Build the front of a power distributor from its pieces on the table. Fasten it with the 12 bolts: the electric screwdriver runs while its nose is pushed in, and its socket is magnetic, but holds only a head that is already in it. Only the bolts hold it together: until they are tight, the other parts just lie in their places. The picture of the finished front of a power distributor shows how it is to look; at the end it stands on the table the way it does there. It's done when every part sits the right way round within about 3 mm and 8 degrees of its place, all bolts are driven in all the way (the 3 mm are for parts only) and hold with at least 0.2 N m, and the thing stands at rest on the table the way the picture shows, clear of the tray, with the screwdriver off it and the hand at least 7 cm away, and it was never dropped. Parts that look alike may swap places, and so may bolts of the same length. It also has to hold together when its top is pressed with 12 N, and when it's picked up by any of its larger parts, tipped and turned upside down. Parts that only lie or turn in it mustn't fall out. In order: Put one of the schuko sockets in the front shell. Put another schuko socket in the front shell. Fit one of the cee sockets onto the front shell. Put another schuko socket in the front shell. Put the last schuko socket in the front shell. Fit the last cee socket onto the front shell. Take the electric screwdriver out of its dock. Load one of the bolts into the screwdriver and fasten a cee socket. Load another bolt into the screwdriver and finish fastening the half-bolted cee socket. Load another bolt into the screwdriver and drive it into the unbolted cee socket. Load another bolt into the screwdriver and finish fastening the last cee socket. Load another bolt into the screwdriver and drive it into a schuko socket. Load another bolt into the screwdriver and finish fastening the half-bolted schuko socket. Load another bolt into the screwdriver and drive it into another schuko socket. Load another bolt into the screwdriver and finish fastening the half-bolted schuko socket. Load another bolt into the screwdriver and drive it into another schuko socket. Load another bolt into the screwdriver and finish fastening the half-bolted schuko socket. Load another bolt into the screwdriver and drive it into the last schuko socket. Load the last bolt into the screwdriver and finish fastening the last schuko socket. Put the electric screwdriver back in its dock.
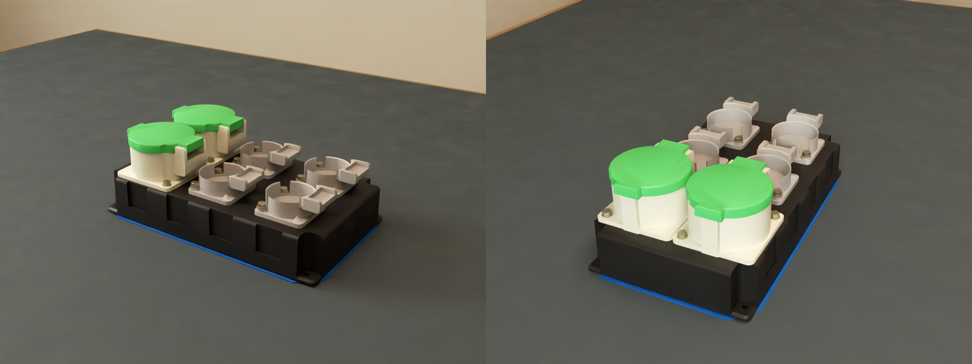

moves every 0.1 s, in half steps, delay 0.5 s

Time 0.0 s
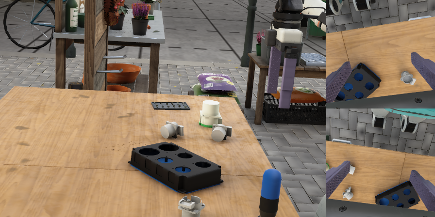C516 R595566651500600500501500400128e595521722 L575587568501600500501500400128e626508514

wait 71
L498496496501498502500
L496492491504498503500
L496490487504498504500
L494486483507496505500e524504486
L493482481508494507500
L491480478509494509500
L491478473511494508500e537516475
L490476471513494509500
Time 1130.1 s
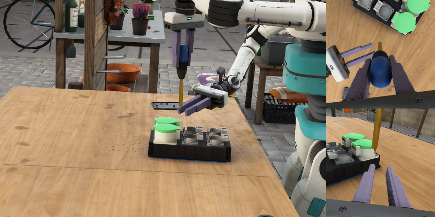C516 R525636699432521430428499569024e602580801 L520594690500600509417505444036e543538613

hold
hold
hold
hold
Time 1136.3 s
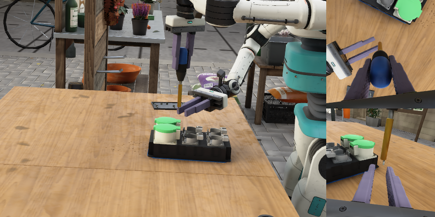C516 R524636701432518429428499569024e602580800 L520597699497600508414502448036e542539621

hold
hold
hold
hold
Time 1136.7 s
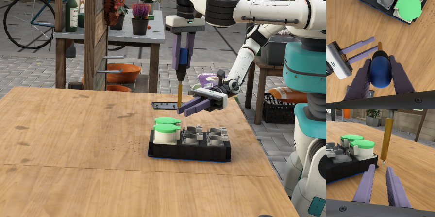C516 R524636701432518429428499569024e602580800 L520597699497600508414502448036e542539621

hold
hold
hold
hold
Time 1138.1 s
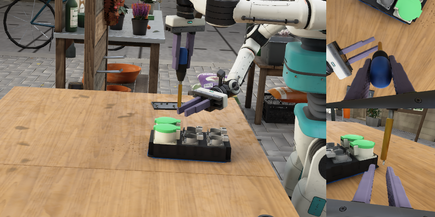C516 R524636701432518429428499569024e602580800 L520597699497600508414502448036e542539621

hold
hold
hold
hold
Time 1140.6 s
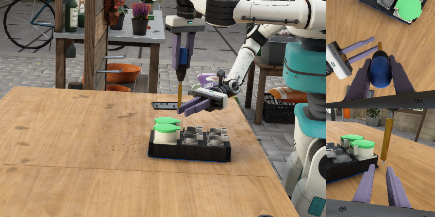C516 R524636701432518429428499569024e602580800 L520597699497600508414502448036e542539621

R486494494
R488494493
R489496492
R492498493
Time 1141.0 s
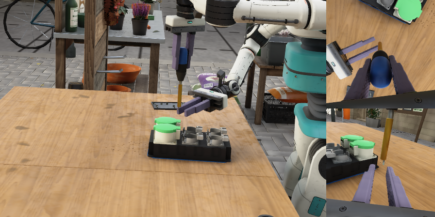C516 R524636701432517429428500569024e602580800 L520597699497600508414502448036e542539621

R493498495
R496500496
hold
R500500500
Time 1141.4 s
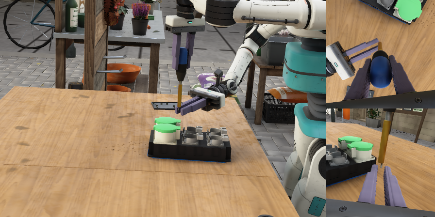C516 R522635700432517429428500569014e600580799 L520597699497600508414502448036e542539621

hold
hold
hold
hold
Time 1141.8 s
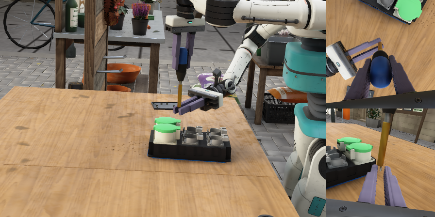C516 R520635698432517429428500569014e599580798 L520597699497600508414502448036e542539621

hold
hold
hold
hold
hold
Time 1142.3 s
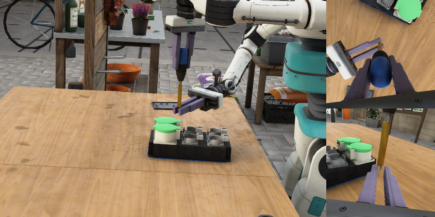C516 R520635698432517429428500569014e599580798 L520597699497600508414502448036e542539621

hold
hold
hold
hold
hold
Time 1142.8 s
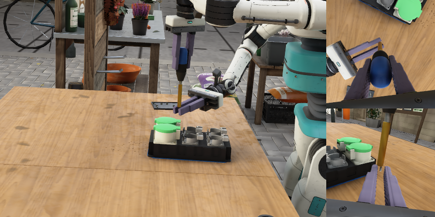C516 R520635698432517429428500569014e599580798 L520597699497600508414502448036e542539621

hold
hold
hold
hold
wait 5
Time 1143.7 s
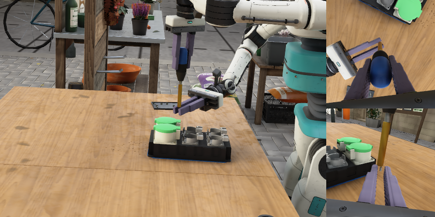C516 R520635698432517429428500569014e599580798 L520597699497600508414502448036e542539621

hold
hold
hold
hold
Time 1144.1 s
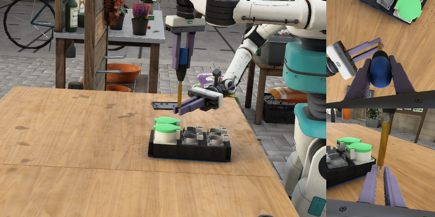C516 R520635698432517429428500569014e599580798 L520597699497600508414502448036e542539621

hold
hold
hold
hold
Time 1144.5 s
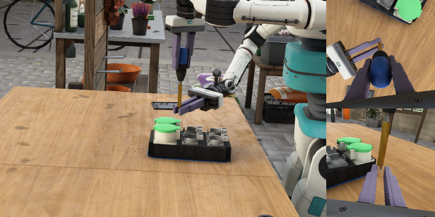C516 R520635698432517429428500569014e599580798 L520597699497600508414502448036e542539621

hold
hold
hold
hold
hold
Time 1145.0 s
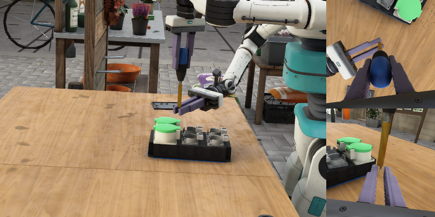C516 R520635698432517429428500569014e599580798 L520597699497600508414502448036e542539621

hold
hold
hold
hold
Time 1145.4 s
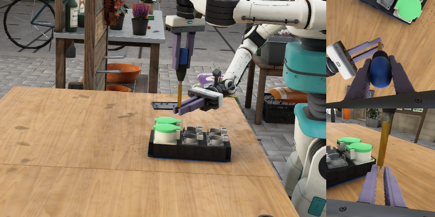C516 R520635698432517429428500569014e599580798 L520597699497600508414502448036e542539621

hold
hold
hold
hold
R502500499
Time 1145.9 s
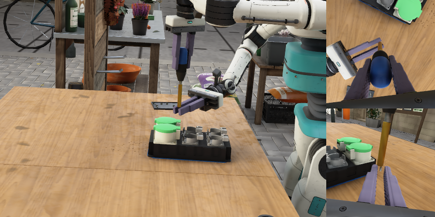C516 R520635698432517429428500569014e599580798 L520597699497600508414502448036e542539621

R502500499500500500497
R502500499500500500509
hold
R500500500
R500500500500500500497
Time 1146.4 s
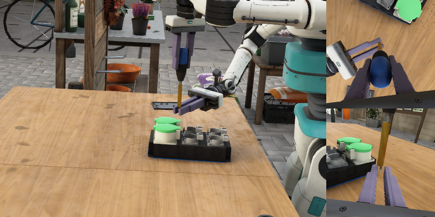C516 R520635698432517429428500569014e599580798 L520597699497600508414502448036e542539621

R500500500500500500497
hold
hold
R500500500500500500497
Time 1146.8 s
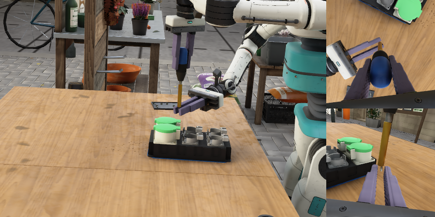C516 R520635698432517429428500569011e599581798 L520597699497600508414502448036e542539621

hold
hold
hold
hold
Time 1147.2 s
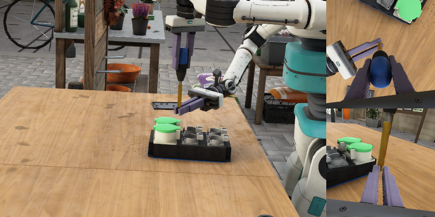C516 R520635698432517429428500569010e599581798 L520597699497600508414502448036e542539621

R500498500500500500497
hold
hold
L502504499
hold
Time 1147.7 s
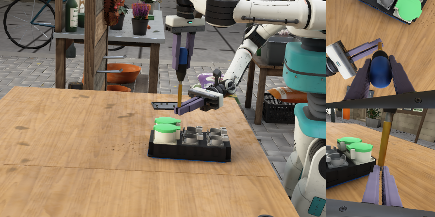C516 R520635698432517429428500569005e599581798 L520597699498599510414503449036e542539620

L504500507
R499492494498496501509 L504502503
R500494496498498501497
hold
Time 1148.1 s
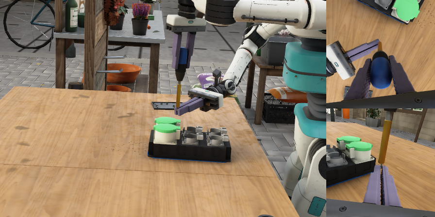C516 R520635698431517429428500570003e599581798 L520597699495600507414499449035e542538621

R503496496500498500497 L503500496
L500498500
R500500500 L500498500500500500500
hold
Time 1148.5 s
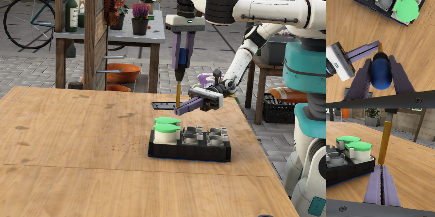C516 R520635698431518430429499570003e600581798 L520597698497600505414499448035e542538623

hold
hold
hold
hold
